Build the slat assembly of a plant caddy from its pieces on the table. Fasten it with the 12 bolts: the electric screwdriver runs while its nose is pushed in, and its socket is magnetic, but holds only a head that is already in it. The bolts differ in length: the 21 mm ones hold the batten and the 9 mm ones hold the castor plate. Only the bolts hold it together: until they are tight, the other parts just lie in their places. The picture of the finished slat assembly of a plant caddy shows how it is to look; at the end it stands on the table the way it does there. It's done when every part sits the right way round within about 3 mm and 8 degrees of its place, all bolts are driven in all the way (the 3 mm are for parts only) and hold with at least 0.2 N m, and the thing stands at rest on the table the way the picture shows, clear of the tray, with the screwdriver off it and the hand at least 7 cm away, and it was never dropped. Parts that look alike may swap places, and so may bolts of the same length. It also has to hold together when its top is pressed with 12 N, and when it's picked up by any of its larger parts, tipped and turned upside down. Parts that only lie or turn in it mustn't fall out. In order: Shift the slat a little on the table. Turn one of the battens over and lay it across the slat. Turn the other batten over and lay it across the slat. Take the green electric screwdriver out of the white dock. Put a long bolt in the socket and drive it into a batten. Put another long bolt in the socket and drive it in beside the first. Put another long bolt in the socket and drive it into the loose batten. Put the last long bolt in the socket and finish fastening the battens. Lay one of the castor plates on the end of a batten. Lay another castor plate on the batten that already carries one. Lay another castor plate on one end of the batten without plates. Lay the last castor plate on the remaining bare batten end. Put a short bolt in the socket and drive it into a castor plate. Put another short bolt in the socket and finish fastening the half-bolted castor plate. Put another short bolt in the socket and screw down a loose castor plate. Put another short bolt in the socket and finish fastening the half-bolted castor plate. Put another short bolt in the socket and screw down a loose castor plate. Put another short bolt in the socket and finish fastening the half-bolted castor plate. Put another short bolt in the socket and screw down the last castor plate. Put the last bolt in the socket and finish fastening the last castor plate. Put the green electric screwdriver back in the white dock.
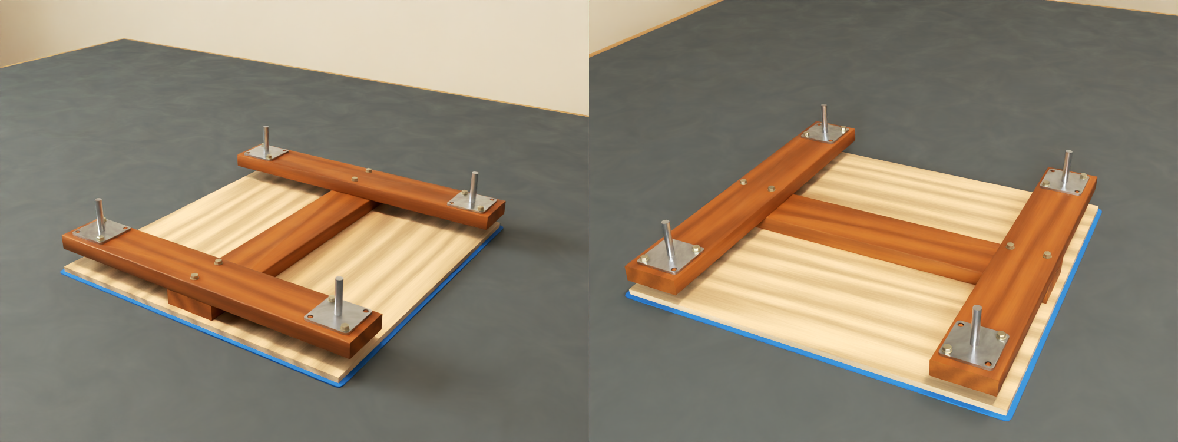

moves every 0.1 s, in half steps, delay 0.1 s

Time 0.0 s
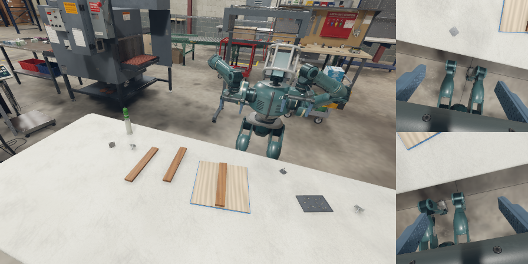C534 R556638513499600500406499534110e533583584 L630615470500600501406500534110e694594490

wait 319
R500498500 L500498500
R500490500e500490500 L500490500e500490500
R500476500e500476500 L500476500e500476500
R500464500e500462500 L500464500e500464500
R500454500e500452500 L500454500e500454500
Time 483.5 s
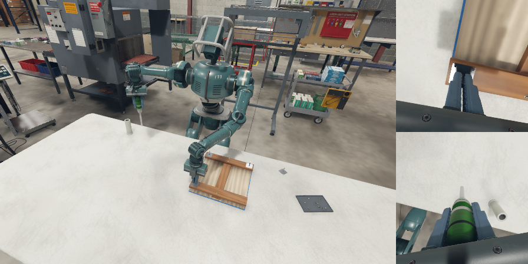C534 R418635510499600500402499483031e396600579 L504696421500600500594500465005e558630473

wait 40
L500502500500500500515
L500502500500500500514
hold
hold
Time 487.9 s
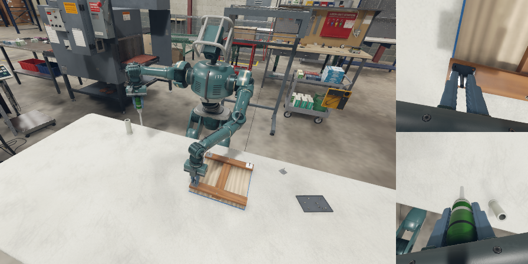C534 R418635510499600500402499483031e396600579 L504696421500600500594500465019e558630473

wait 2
L500496500
L500480500
L504458500500500500538
L514440505500496500500
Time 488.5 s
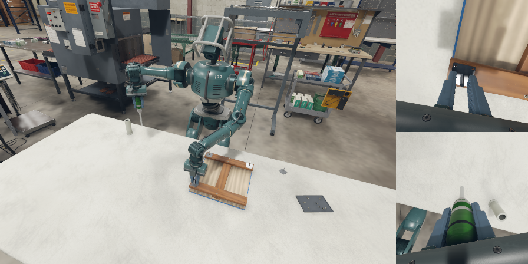C534 R418635510499600500402499483031e396600579 L505693421500600500594500465019e560629472

L531436509500486500500
L559458515500470500500
L584486521502456500500e605512491
L596504524502450500500
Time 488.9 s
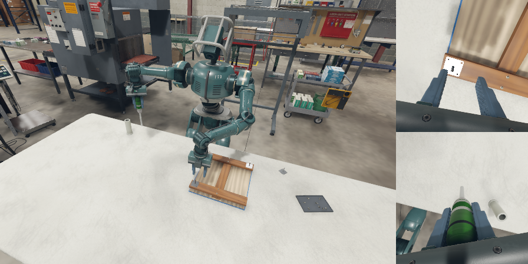C534 R418635510499600500402499483031e396600579 L517682424500600499599500486057e578629469

L598506526502450500500
L594506528502452500500
L594506528502450500500
L596506526502450500500
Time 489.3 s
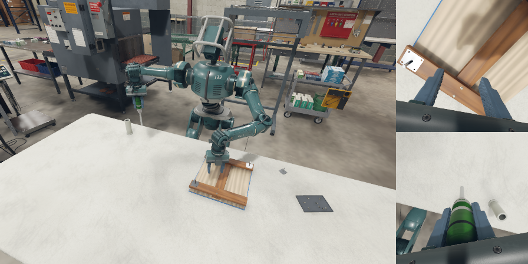C534 R418635510499600500402499483031e396600579 L538683430500600499597500524057e600632473

L596506526502452500500
L594508526502452498500
L594508526502452498500
L594506526500452500500
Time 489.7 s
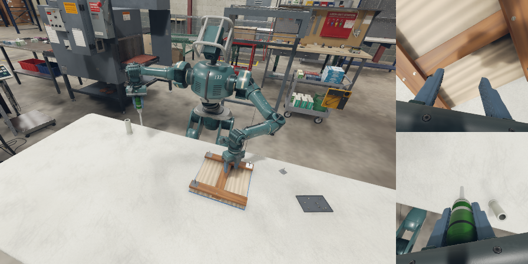C534 R418635510499600500402499483031e396600579 L560685436500600500581500558057e620632481

L594504528500452500500
L594504526502452500500
L594504524502452500500
L594504526500452500500
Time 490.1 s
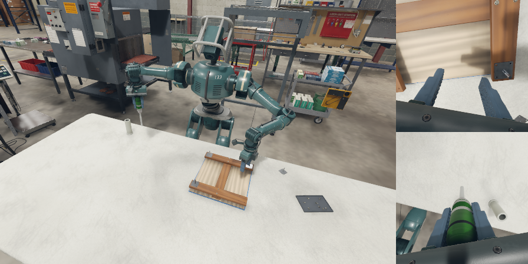C534 R418635510499600500402499483031e396600579 L578685441500600500558500581057e636627493

L594504526500452500500
L596506524502452500500
L596508524502450500500
L596506526500452498500
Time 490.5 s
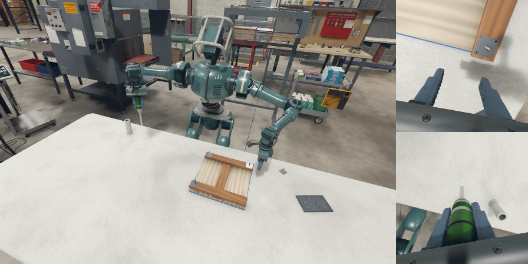C534 R418635510499600500402499483031e396600579 L602687447500600501519499598057e648617505

L596506526500452498500
L594508526500452500500
L592508524500452500500
L592506524500454500500
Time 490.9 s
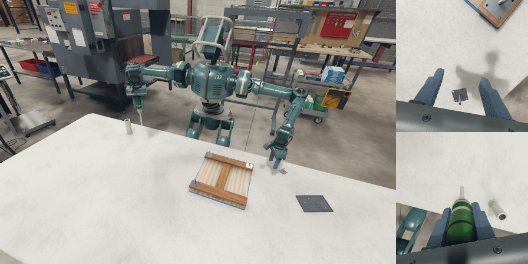C534 R418635510499600500402499483031e396600579 L623688453500600500481500598057e653604515

L588506524500456500500
L573506520500464500500
L553504515500474500500
L529502509500486500500
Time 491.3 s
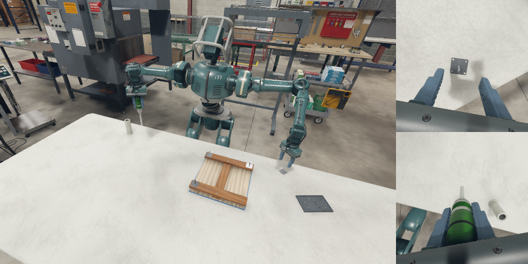C534 R418635510499600500402499483031e396600579 L638690457500600500457500590057e654596520

hold
hold
hold
hold
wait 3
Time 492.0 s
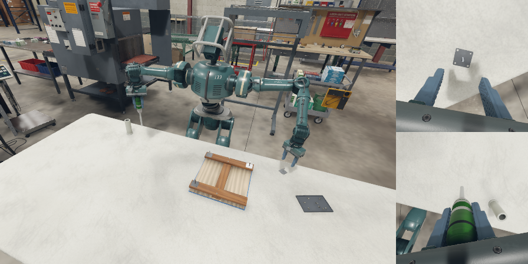C534 R418635510499600500402499483031e396600579 L641690458500600500453500588057e654595520

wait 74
L500502500500500500462
L494516497
L489532493
L489538491
L491538493
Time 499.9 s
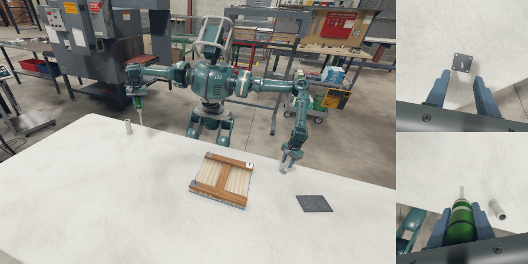C534 R418635510499600500402499483031e396600579 L639695456500600500453499588029e654599518

L494532497
L498528500
L500526500
L498526500
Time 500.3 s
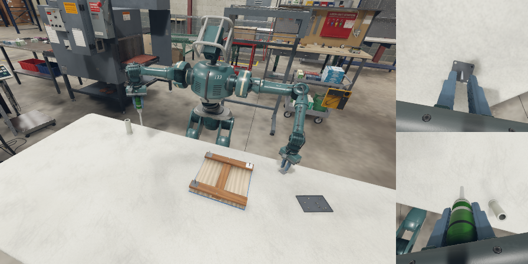C534 R418635510499600500402499483031e396600579 L638702456500600500453499588019e654604516

L500516500
hold
L500500500
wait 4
L500500500500500500482
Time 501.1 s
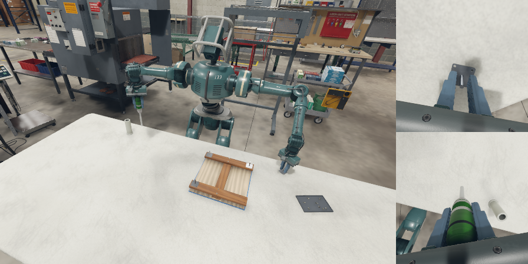C534 R418635510499600500402499483031e396600579 L638704456500600500453500588019e653605515

hold
hold
hold
hold
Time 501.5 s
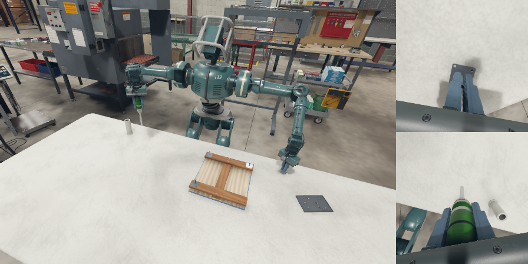C534 R418635510499600500402499483031e396600579 L638704456500600500453500588005e653605515

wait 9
L500494500
L498474498
L489452491500492500500
L472438478500472500500
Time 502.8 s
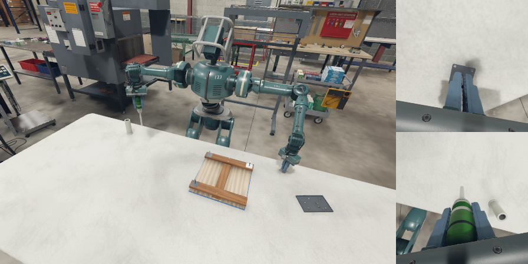C534 R418635510499600500402499483031e396600579 L637699455500600500451500587005e654602516

L453436464502454500500
L440442453502446500500
L434454446500442500500
L434470446500440500500
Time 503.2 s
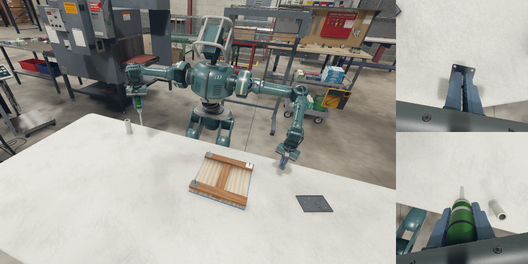C534 R418635510499600500402499483031e396600579 L625686445500600501421499562005e652608512

L434484448500438500500e470550449
L434494448500438500500
L432498446498438500500
L432500446498438500500
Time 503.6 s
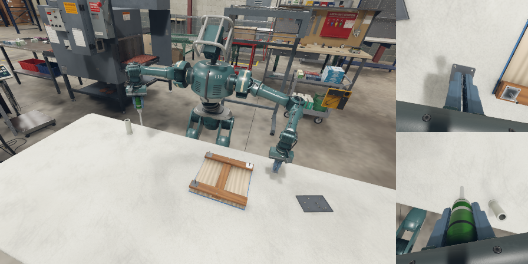C534 R418635510499600500402499483031e396600579 L608684432500600501401500513005e644620500

L434498446500438500500
L432498448500438500500
L430500448498438500500
L430500446498438500500
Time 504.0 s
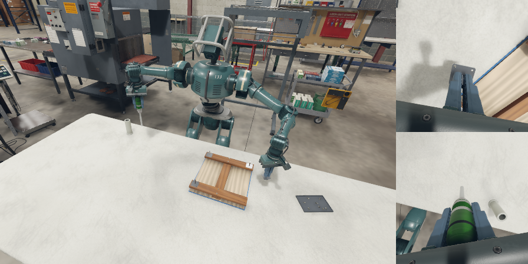C534 R418635510499600500402499483031e396600579 L594683422500600501404500471005e630628488

L430502446500440500500e426512448
L432504446500440500500
L432506446498438500500
L432510448498438500500
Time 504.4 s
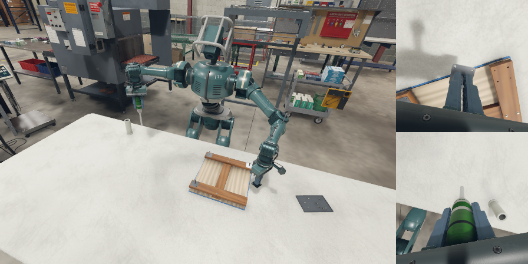C534 R418635510499600500402499483031e396600579 L577684409499600501432500426005e612631477

L436516448498440500500
L446522455498446500500
L457526466498456500500
L476526480498476500500
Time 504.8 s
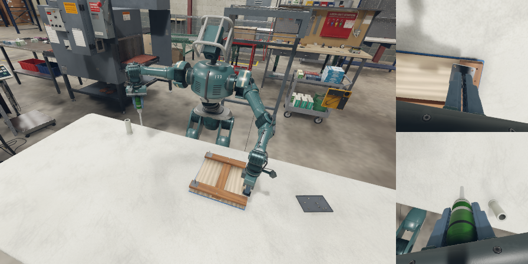C534 R418635510499600500402499483031e396600579 L566689401499600501462500408005e593630470

L489524489498492500500
L498524496
L500522498
L500514500
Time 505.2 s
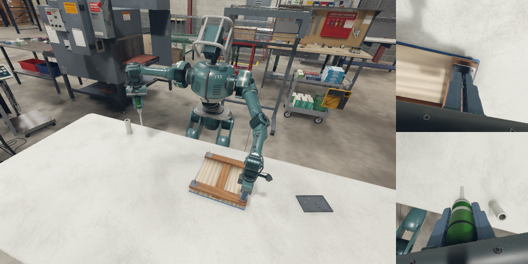C534 R418635510499600500402499483031e396600579 L565694399500600500465500406005e588631470

hold
hold
hold
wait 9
L498502500
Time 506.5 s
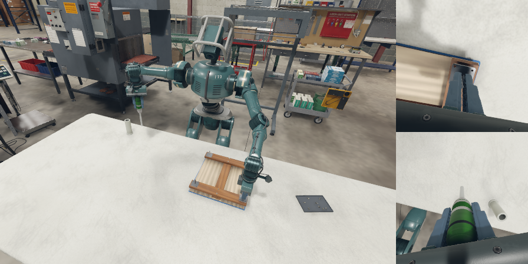C534 R418635510499600500402499483031e396600579 L565694399500600500465500406005e588631470

L496506502
L494508501
L498508502
L500506500
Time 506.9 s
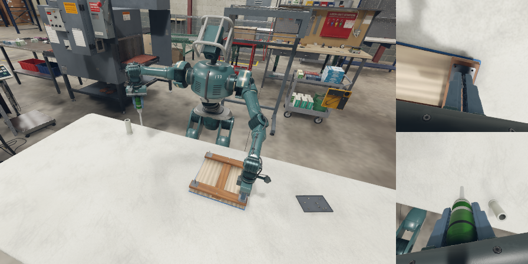C534 R418635510499600500402499483031e396600579 L564696399500600500465500406005e587632470

hold
hold
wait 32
R505502492 L500502500500500500514
R516510481
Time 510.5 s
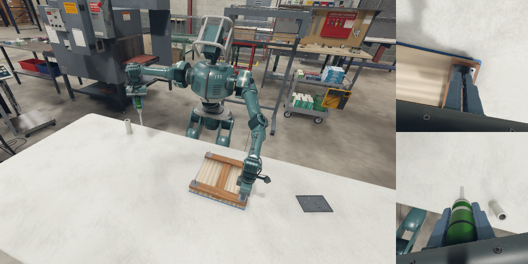C534 R418636509499600500402499483031e396600578 L564696399500600500465500406005e587632470

R527520468
R534528459
R536528457 L500490500
R529520464 L500470500
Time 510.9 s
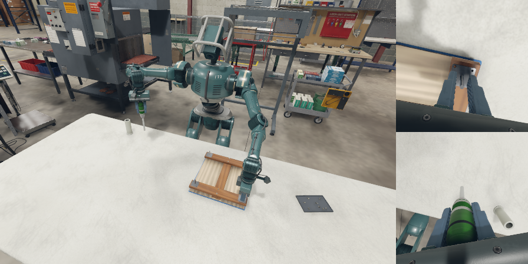C534 R425641501499600500402499483031e397601569 L564696399500600500465500406019e587632470

R520512478 L500450502500502500540
L497434510500502500540
L490444527500514500540
R500498500 L477472552502536500540e553508513
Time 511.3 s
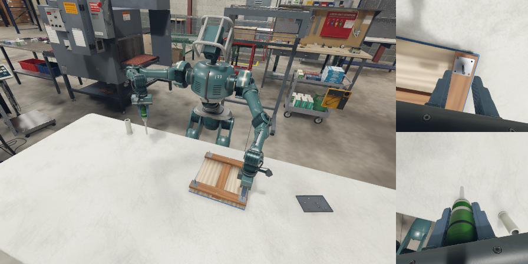C534 R427643498499600500401499483031e398601566 L563683402500600499460499408042e594630470

L470494572502550500540
L467502581502556500540
L465506585502556500540
L464508587502556500540
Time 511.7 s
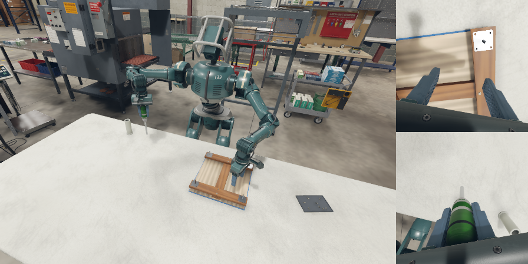C534 R428643498499600500402499483031e398601566 L556683419500600500427500431078e605634475

L464506587502556500532
L463506585502556500500
L461508581502556500500
L463508579502554500500
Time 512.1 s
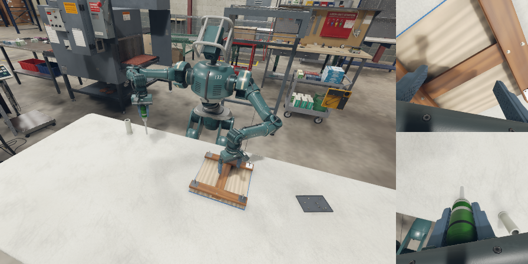C534 R428643498499600500402499483031e398601566 L548684438500600500405500468110e610637478

L470506572502546500500
L477504554502536500500e504500502
L485502533502522500500
L493500513500508502500
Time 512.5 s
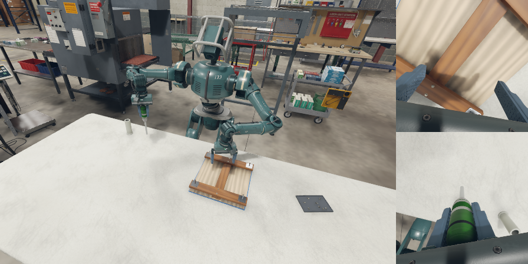C534 R428643498499600500402499483031e398601566 L543685450500600501400500495110e611638479

L498500504500502502500
hold
hold
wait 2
B500503500
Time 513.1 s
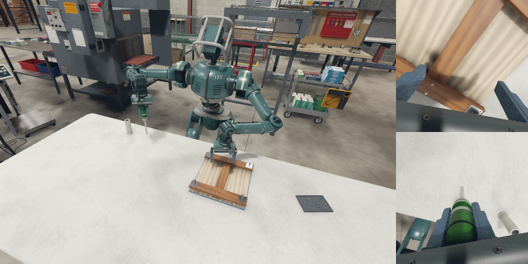C534 R428643498499600500402499483031e398601566 L542685450499600500400499496110e611638479

B500506500
B500509500
B500511500
B500514500
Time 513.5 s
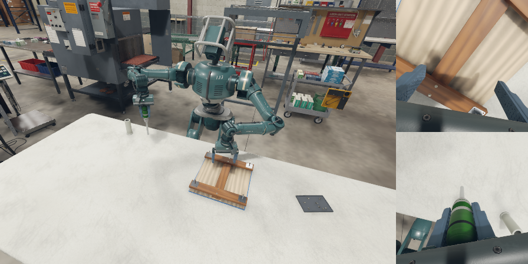C534 R431643497499600500402499483031e401601564 L546685449500600500400500496110e615638478

B500516500
B500519500
B500521500
B500523500
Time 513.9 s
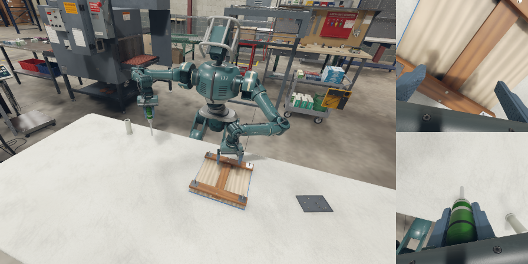C534 R439643494499600500402499483031e409601562 L553685446500600500400500496110e622638475

B500525500
B500528500
B500530500
B499531500
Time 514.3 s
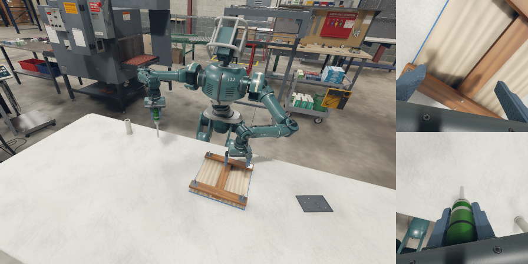C534 R450643490499600500402499483031e420601557 L565685442499600500400500496110e634638471

B499533500
B500534500
B500535500
B500536500
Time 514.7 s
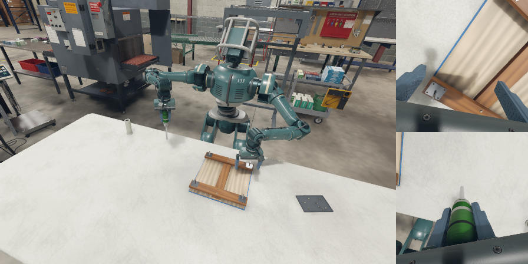C534 R464643485499600500402499483031e435601553 L579685437499600501400499496110e648638466

B500538500
B500538500
B500538500
B500539500
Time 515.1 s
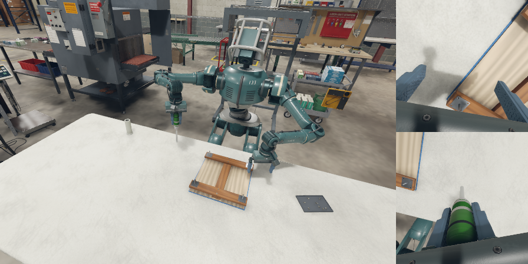C534 R480643479499600500402499483031e451601547 L595685431499600500400499496110e664638460

B500539500
B500539500
B500538500
B499538500
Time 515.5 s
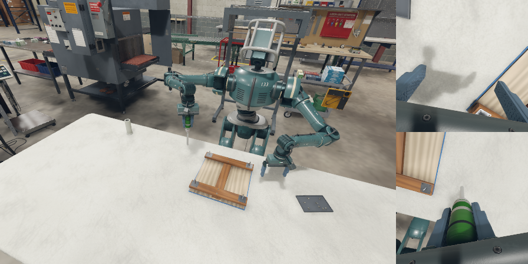C534 R497643473499600500402499483031e467601541 L611685425499600500400499496110e680638454

B499537500
B500536500
B500535500
B500534500
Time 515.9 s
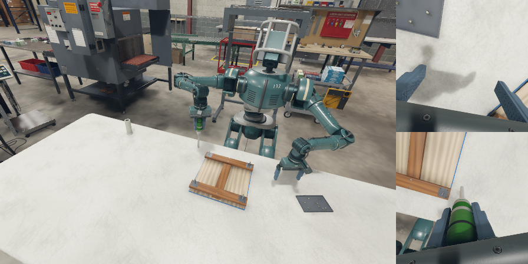C534 R512643468499600500402499483031e482601535 L627685420499600501400499496110e696638449

B500533500
B500531500
B500529500
B500527500
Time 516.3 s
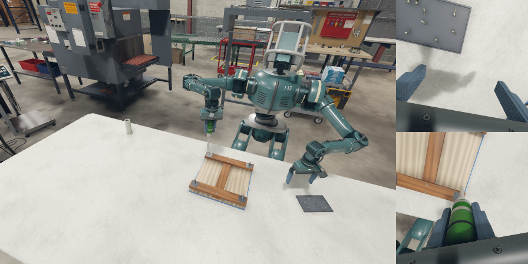C534 R525643463499600500402499483031e495601531 L640685415499600501400499496110e709638444

B500526500
B500523500
B500521500
B500518500
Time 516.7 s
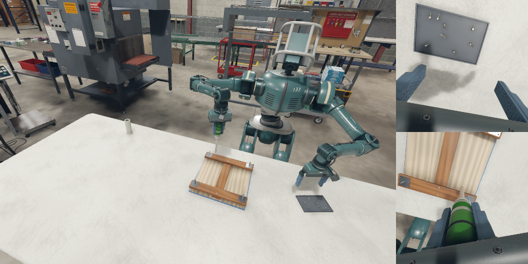C534 R536643459499600500402499483031e505601527 L651685411499600500400499496110e719638440

B500516500
B500514500
B500511500
B500508500
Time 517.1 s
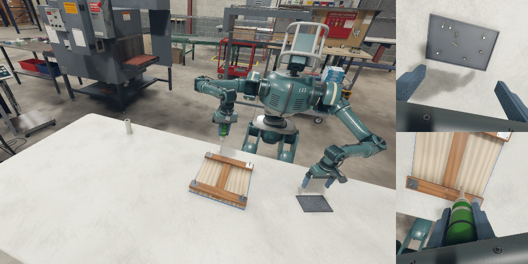C534 R541643457499600500402499483031e511601525 L656685409499600501400499496110e725638438

B500505500
B500503500
hold
hold
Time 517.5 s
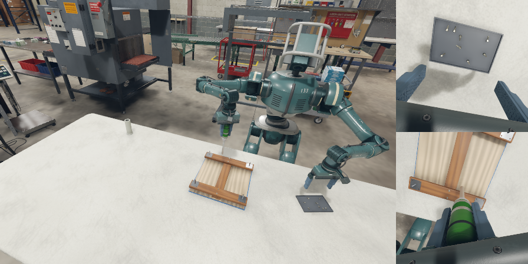C534 R543643457499600500402499483031e513601524 L657685409499600500400499496110e726638438

hold
hold
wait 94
L502502500500504500460
L506506499500520500460
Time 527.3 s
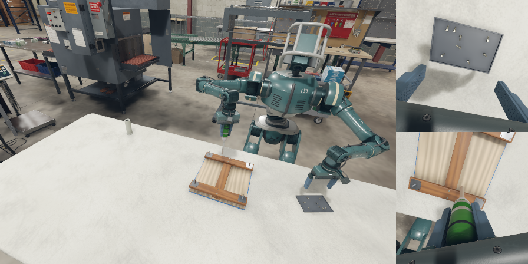C534 R542643457499600500402499483031e513601524 L657685409499600500400499496110e726638438

L512510497500536500460
L519514494500546500460
L523516494500554500460
L523518494500558500460
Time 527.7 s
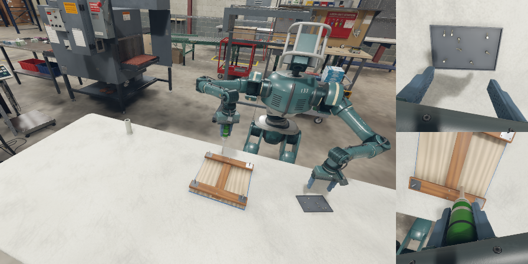C534 R542643457499600500402499483031e513601524 L660687408500600501403499525076e729637439

L523518494500558500460
L521516494500558500460
L518514496500552500460
L512512497500536500465
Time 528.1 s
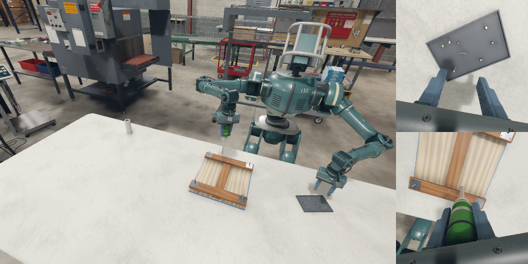C534 R542643457499600500402499483031e513601524 L666691406500600501427499568035e733636440

L508514499500520500500
L504516498500508500500
L502518498
L500518500
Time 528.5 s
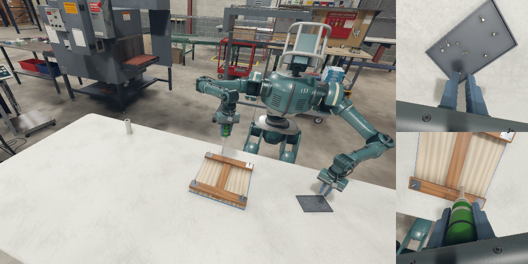C534 R542643457499600500402499483031e513601524 L667694406500600501433499574009e733636441

L500516500
hold
L500502502
hold
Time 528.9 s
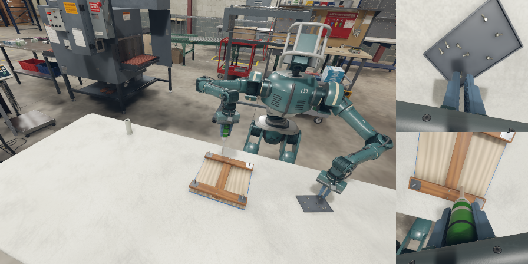C534 R542643457499600500402499483031e513601524 L667697406500600501433499574009e733637441

L500500500
hold
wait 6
L500508500
L500522502500498500500
